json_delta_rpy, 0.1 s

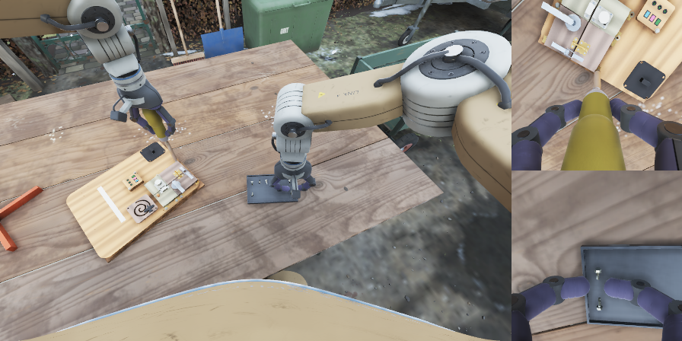R 389 -106 18, 0 -12 -99, 4 99 -12, 12, tips 0 -14 130, 0 14 130. L 490 254 160, 2 -1 -100, 18 98 -1, 22, tips 0 19 145, 0 -20 146. Base. Head 0 57. Camera 94 1 583, 54 0 -84, 0 -100 0

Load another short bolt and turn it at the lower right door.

{"left": {"position": {"x": 0.6, "y": -0.2, "z": -0.1}, "grip": 0.05}}
